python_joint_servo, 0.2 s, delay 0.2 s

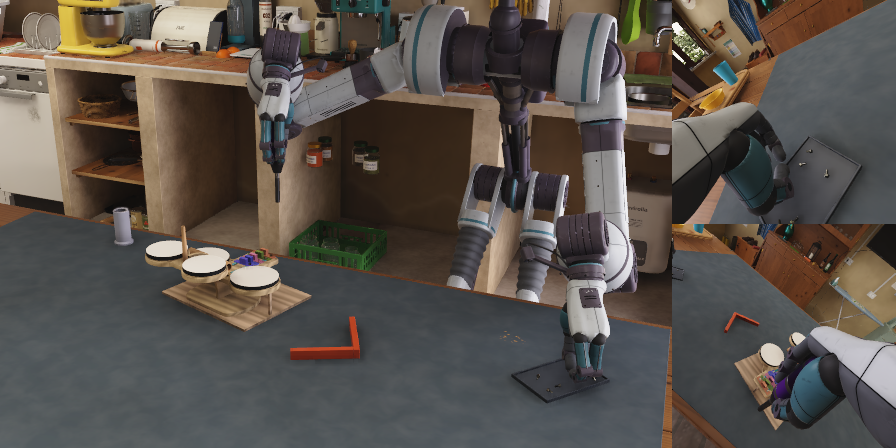R joints 28 61 24 135 70 -91 18, 523 -403 1038, 0 0 -100, 97 24 0, 25, tips 21 35 153, 34 79 154, 9 81 154. L joints 46 13 0 108 -3 -90 28, 753 330 788, 4 -2 -100, -88 -47 -3, 0, tips 24 -45 133, 27 -72 135, 8 -54 93. Torso joints 420. Base. Camera 2017 472 1547, -84 -41 -37, -44 90 0
right.servo_j([0.490, 1.072, 0.422, 2.363, 1.224, -1.591, 0.318])
right.gripper.move(0.025)
right.move_thumb(0.021, 0.035, 0.153)
right.move_index(0.034, 0.079, 0.154)
right.move_middle(0.009, 0.081, 0.154)
left.servo_j([0.799, 0.227, 0.001, 1.877, -0.059, -1.565, 0.488])
left.gripper.move(0.000)
left.move_thumb(0.024, -0.045, 0.133)
left.move_index(0.027, -0.072, 0.135)
left.move_middle(0.008, -0.054, 0.093)
torso.move(0.420)
base.move(0.000, 0.000, 0.000)

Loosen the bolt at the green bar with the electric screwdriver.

right.servo_j([0.558, 1.109, 0.299, 2.353, 1.144, -1.570, 0.449])
right.gripper.move(0.010)
right.move_thumb(0.023, 0.056, 0.147)
right.move_index(0.032, 0.069, 0.151)
right.move_middle(0.008, 0.069, 0.149)
left.servo_j([0.799, 0.227, 0.002, 1.876, -0.059, -1.564, 0.489])
left.move_index(0.027, -0.071, 0.135)
left.move_middle(0.009, -0.055, 0.093)
